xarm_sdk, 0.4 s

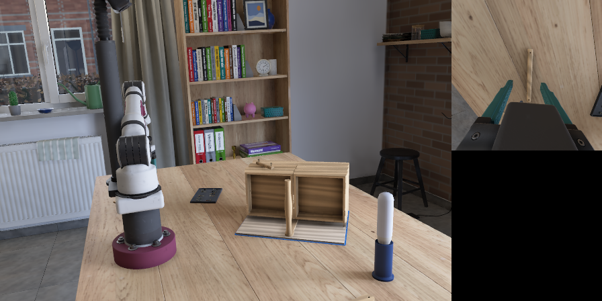R 44 524 55, -3 1 -100, 89 -46 -3, 60. Camera -18 -1036 523, 24 94 -23, 96 -26 -6
arm.set_servo_cartesian([44.1, 524.2, 55.3, -178.3, 0.5, 62.6])
arm.set_gripper_position(636)

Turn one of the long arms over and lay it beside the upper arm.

arm.set_servo_cartesian([48.8, 520.9, 54.8, -180.2, 0.1, 66.5])
